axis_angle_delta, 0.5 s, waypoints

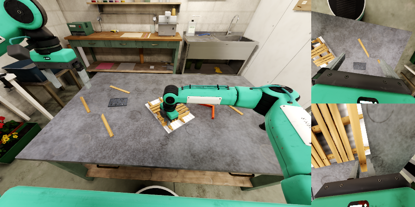R 514 -44 86, -1 1 -100, -84 -54 0, 21. L 454 336 376, 0 0 -100, 0 100 0, 110. Base. Camera 137 5 596, 72 4 -69, 5 -100 0

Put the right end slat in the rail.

right position: 1.3 -2.8 -2.9; rotation: 0.02 -0.09 1.00 3.4; gripper: 0.0
left position: 0.0 0.0 0.0
base: 0.0 0.0 0.0
